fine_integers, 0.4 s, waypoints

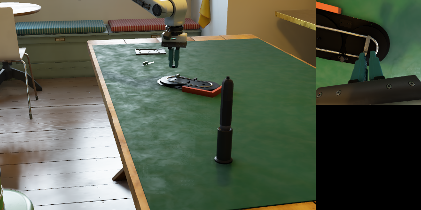R 820 90 78, 0 1 -100, -94 34 1, 11. Base. Camera 405 -1727 578, 18 92 -34, 98 -19 0
82020,9035,7807,-17969,25745,135,1074,0,0,0

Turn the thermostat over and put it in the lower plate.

83430,1388,5609,-13105,28570,42,38,0,2,-1
